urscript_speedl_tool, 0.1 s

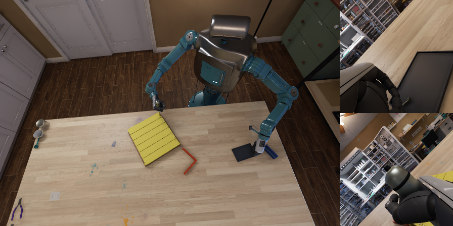R -78 946 513, 89 4 -45, -46 5 -89, 0, tips 35 64 102, 20 38 68, 6 37 67. L 523 1139 260, -2 100 -5, 18 5 98, 0, tips 18 -41 105, 20 -53 107, 6 -44 66. Base. Camera 1157, -5 89 45, 100 6 0

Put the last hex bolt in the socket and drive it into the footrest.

speedl(in_tool([-0.002, -0.006, -0.002, -0.01, -0.06, 0.02]), a=5) # right
rq_move(255) # right
set_thumb([-0.006, 0.020, -0.003]) # right
set_index([0.000, 0.000, 0.000]) # right
set_middle([0.000, 0.000, 0.000]) # right
speedl(in_tool([0.000, 0.000, 0.000, 0.00, 0.00, 0.00]), a=5) # left
rq_move(255) # left
set_thumb([0.000, 0.000, 0.000]) # left
set_index([0.000, 0.000, 0.000]) # left
set_middle([0.000, 0.000, 0.000]) # left
set_base([0.000, 0.000, 0.00])
